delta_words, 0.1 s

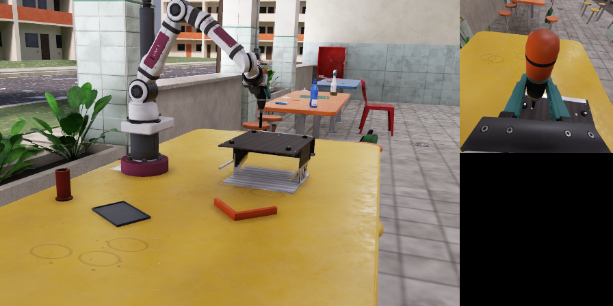R 126 155 1568, 29 50 82, 94 -1 -33, 34. Camera 1193, 1 23 97, 100 -3 0

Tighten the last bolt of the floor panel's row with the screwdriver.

R left 2 down 3 cw 1 close 33
